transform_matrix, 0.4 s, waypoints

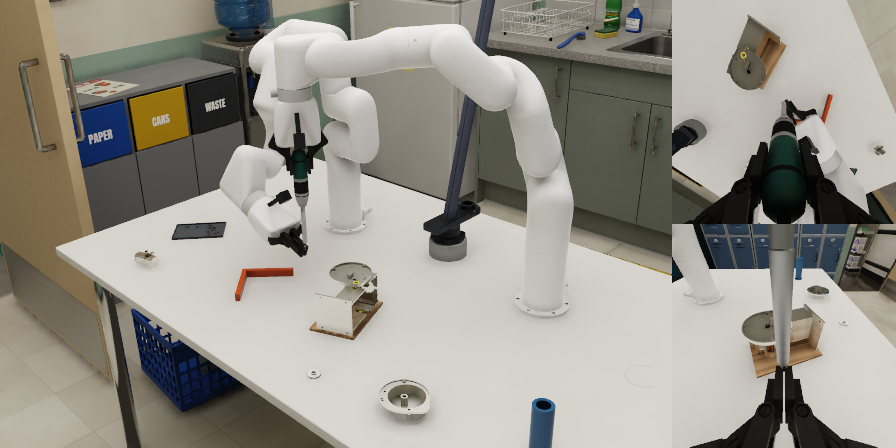R 404 -130 132, 0 93 -38, 100 0 0, 2. L 404 -104 350, 0 0 -100, 79 -61 0, 33. Camera 1446 1161 953, -61 -67 -42, -73 69 -5
right matrix: 0.003 1.000 0.000 0.404 0.379 -0.001 0.925 -0.130 0.925 -0.003 -0.379 0.132; gripper: 0.002
left matrix: 0.611 0.791 0.000 0.404 0.791 -0.611 -0.002 -0.104 -0.002 0.001 -1.000 0.350; gripper: 0.033

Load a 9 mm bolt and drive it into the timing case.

right matrix: 0.002 1.000 -0.001 0.405 0.379 0.000 0.925 -0.131 0.925 -0.003 -0.379 0.139; gripper: 0.000
left matrix: 0.689 0.725 -0.001 0.404 0.725 -0.689 -0.001 -0.105 -0.001 0.000 -1.000 0.351; gripper: 0.000
